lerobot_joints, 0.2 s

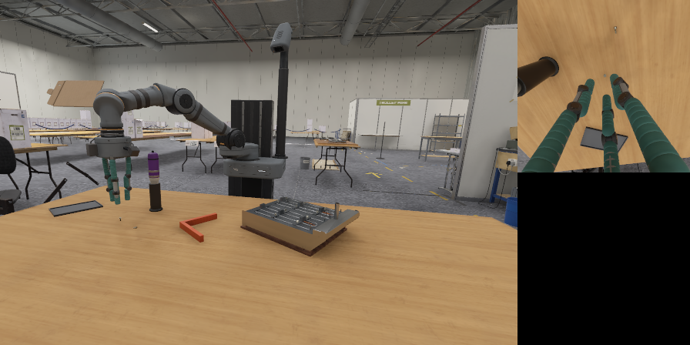R joints 11 21 52 53 -27 90 2, 619 -287 840, -1 1 -100, 87 49 -1, 34. Torso joints 637. Base. Camera 1297 303 1086, -97 -18 -19, -19 98 2
{"j1.pos": 11.3, "j2.pos": 20.9, "j3.pos": 52.3, "j4.pos": 52.7, "j5.pos": -26.8, "j6.pos": 90.2, "j7.pos": 1.9, "grip.pos": 27, "t1.pos": 636.7, "forward.pos": 0.0, "left.pos": 0.0, "turn_left.pos": 0.0}

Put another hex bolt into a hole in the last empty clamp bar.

{"j1.pos": 9.2, "j2.pos": 23.7, "j3.pos": 53.7, "j4.pos": 56.0, "j5.pos": -24.3, "j6.pos": 83.6, "j7.pos": 3.9, "grip.pos": 27, "t1.pos": 636.7, "forward.pos": 0.0, "left.pos": -0.2, "turn_left.pos": 0.0}
